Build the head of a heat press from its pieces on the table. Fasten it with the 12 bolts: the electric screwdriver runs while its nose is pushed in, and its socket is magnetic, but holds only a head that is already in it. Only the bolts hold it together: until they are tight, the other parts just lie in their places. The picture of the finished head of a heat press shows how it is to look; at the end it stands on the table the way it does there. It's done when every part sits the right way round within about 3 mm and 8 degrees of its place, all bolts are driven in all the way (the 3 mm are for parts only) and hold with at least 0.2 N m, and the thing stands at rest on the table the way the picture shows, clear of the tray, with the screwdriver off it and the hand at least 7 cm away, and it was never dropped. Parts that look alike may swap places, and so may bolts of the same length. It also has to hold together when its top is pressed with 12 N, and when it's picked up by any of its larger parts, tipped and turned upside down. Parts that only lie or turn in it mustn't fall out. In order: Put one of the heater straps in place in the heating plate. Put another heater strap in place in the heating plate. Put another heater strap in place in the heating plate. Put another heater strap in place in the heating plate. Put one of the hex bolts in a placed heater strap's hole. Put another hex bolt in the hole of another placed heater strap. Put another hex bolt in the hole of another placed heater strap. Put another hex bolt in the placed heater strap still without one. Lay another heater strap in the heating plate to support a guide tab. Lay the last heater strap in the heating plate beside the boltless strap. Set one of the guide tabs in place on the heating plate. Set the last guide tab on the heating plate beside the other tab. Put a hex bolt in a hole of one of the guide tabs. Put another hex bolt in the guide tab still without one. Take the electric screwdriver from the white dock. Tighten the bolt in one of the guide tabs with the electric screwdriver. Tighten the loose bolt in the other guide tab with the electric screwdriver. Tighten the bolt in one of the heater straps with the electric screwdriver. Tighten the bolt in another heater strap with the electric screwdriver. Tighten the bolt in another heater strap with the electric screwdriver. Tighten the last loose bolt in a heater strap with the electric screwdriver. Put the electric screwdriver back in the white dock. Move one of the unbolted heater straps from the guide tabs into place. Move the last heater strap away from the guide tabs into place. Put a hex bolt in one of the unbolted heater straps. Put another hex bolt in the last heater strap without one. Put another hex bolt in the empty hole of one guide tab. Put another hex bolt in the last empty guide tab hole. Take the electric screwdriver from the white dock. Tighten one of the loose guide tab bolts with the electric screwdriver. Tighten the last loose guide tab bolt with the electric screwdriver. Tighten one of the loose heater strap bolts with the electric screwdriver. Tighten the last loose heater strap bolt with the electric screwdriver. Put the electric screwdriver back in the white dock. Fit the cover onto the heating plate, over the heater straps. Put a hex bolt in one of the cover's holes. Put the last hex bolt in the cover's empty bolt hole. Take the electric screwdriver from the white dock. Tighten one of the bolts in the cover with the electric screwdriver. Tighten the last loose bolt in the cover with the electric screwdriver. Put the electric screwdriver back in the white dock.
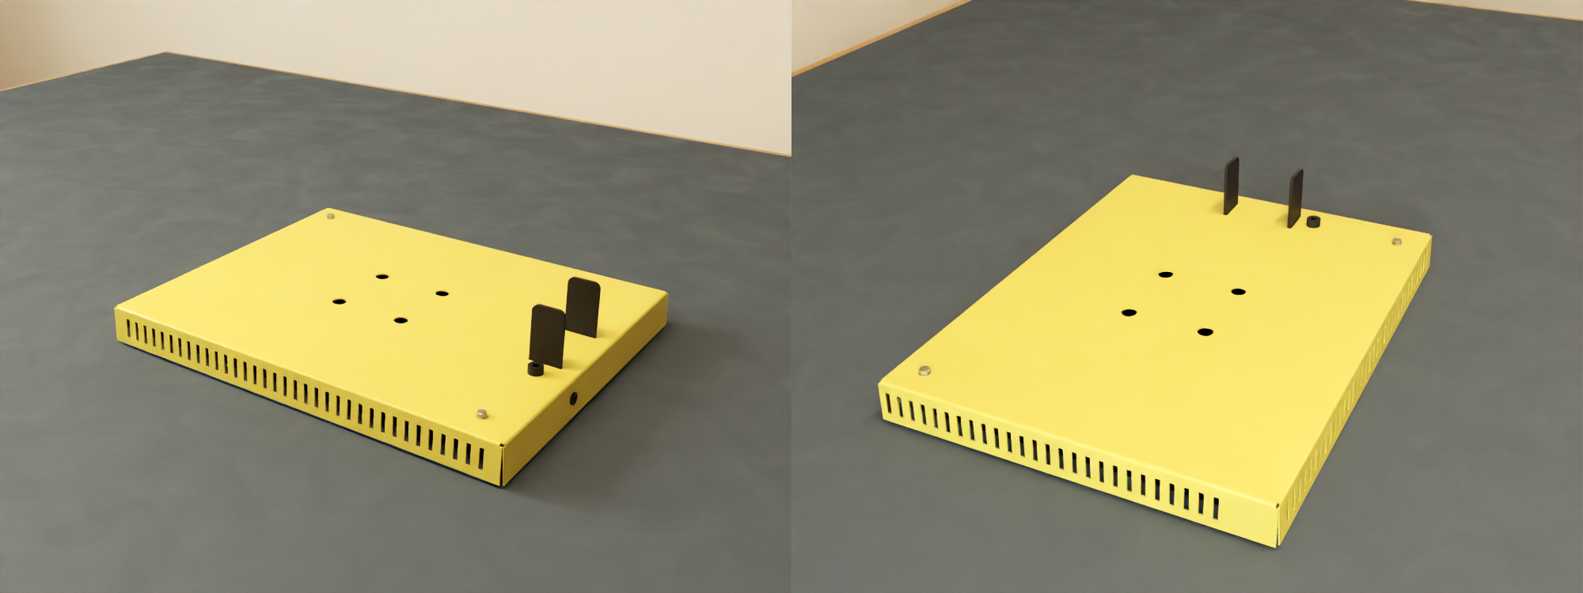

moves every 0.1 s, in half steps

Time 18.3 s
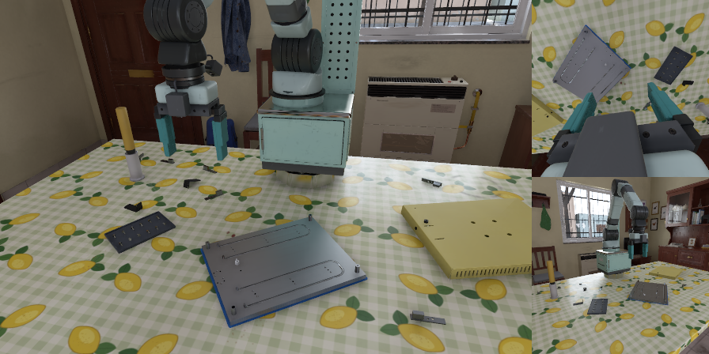C528 R468564403500600500403500526094e500458461

hold
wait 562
R500492500
R498480501
R499456503
R499434503
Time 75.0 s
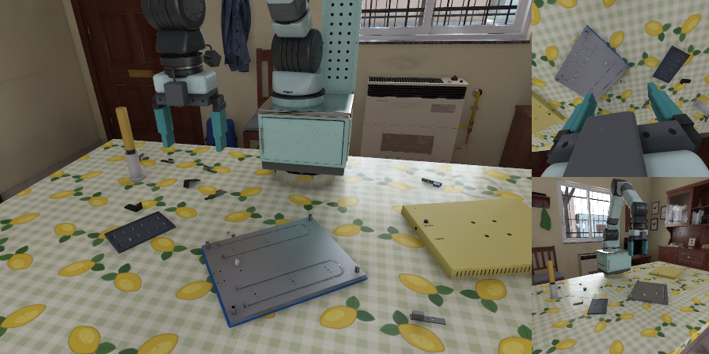C528 R467558403500600500403500526094e501457463

R495420502500502500500
R487420506500506500460
R466434513498510501460
R446456522498516501460
R427476532498522501500
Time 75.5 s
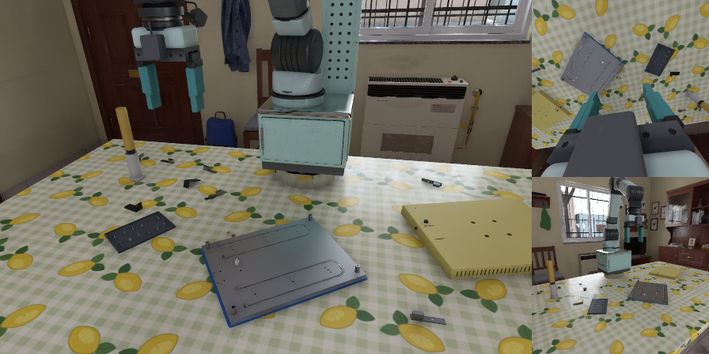C528 R461542406500600499405500532078e502453470

R420492537498526501460
R412500543497528503468
R413502545497528503500
R412502554497528503500
R416502557497528503500
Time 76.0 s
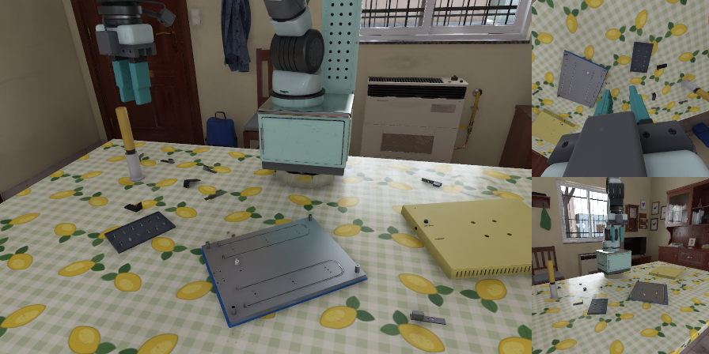C528 R438541418497600497417500556032e495454473

R417500561497528503500
R419498564499528503500
R424498566499528503500
R425498568497528503500
R428498574497528503500
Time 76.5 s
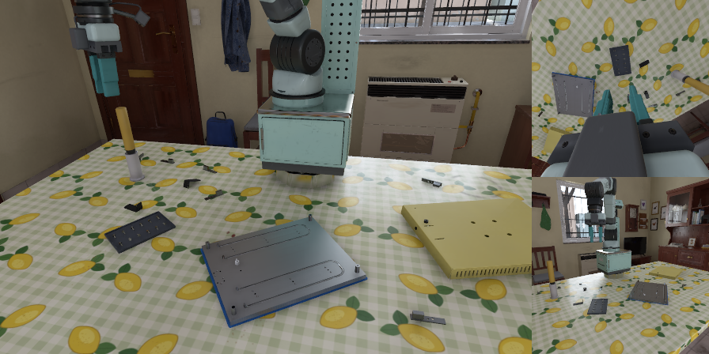C528 R417541435494600496434499575032e489455476

R431498581497528503500
R436500583497528503500
R438502587499528503500
R439504590499528503500
R441504594500528504500
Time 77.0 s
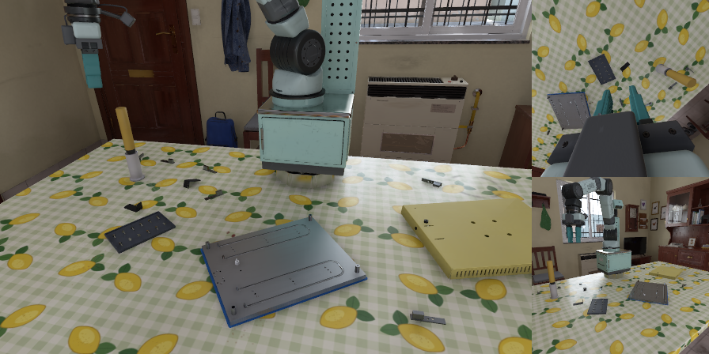C528 R401541457490599496454499589032e482456481

R445502594498528505500
R448502600500528504500
R452502600499528503500
R459500599499528503500
R463498604500528504500
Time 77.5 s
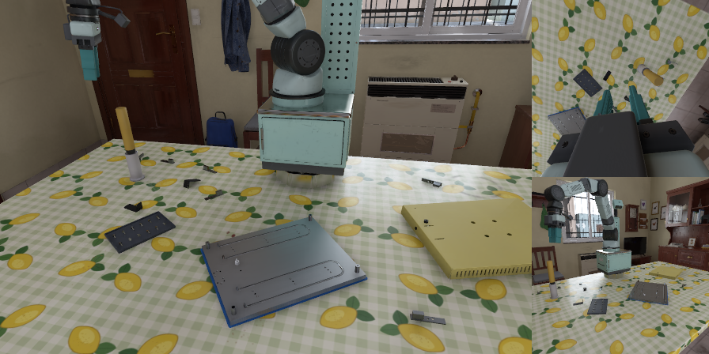C528 R389542482487599498478499598032e475458487

R468496606500528504500
R472500611500528504500
R478500613500528504500
R483502610500528504500
R488500610500528504500
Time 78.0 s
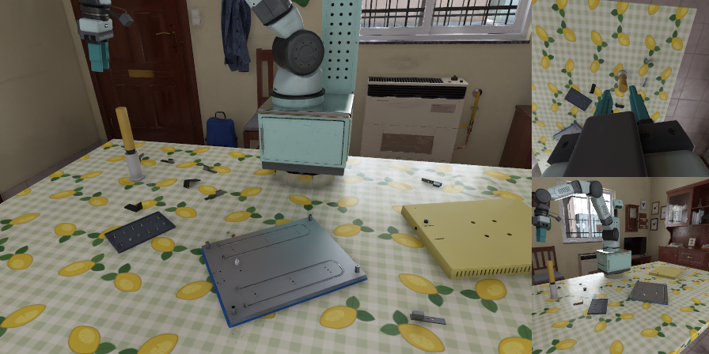C528 R383542511483599501503499600032e471460495

R492500611500528504500
R495500616500528504500
R499508607500524504500
R503518597499522503500
R505540575501518502500
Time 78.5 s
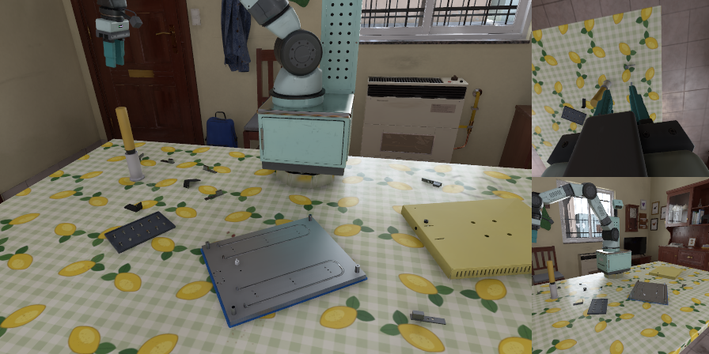C528 R383544538480598504525501597032e467461504

R501562548501512502500
R499584522
R499598507
R497606499
R499606498
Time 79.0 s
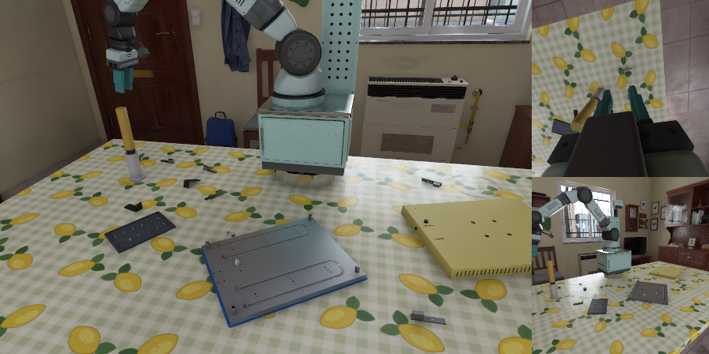C528 R383567542480598506528500596032e459468507

R502604499
R502608499
R502608499
R498606496
R499608498
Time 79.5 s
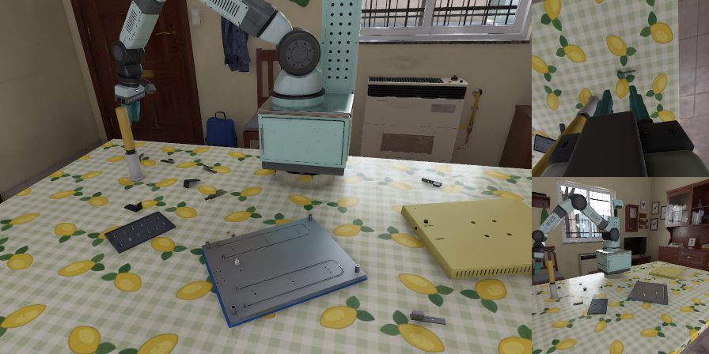C528 R383592542480598506528500596032e449480510

R498606501
R499598503
R499588503
R499570503
R501558502
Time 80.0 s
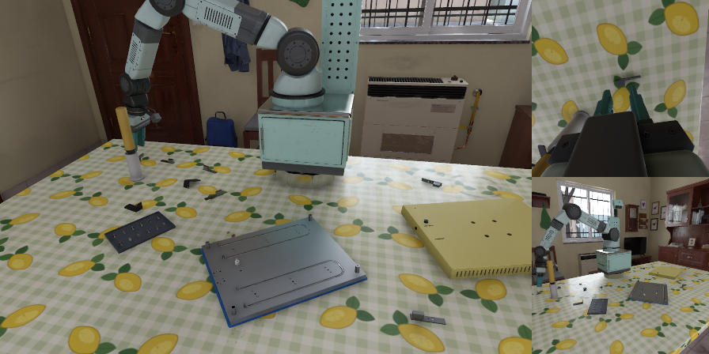C528 R383616542480598506528500596032e440495515

R500538500
R500526500
R497514499
R500508500
R502504499
